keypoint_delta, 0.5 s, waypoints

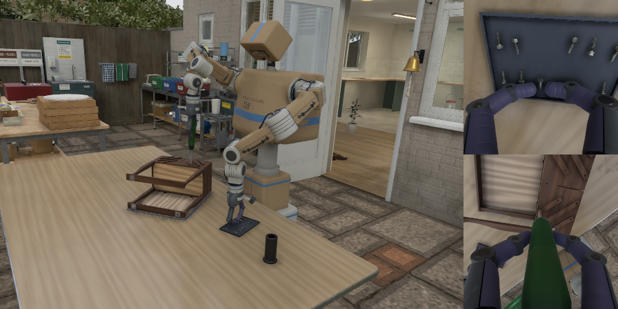R -165 355 1514, -3 100 3, 17 -3 99, 22, tips 0 -18 145, 0 21 146. L 41 652 1278, 5 99 9, -49 11 -86, 9, tips 0 13 129, 0 -13 130. Base. Camera 654, 1 28 96, 100 -4 0

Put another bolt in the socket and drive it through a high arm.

R500509501503500515498501486t500526487i500459478 L500502500498501497502501504t500502501i500499500 B500500500
